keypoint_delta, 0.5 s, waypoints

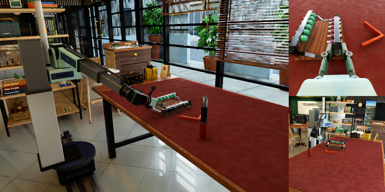R 98 514 1379, 73 42 53, 59 -1 -81, 27. Base. Camera 593, -1 31 95, 100 4 0

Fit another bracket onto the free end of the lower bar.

R500507500516500478485501521 B500500500
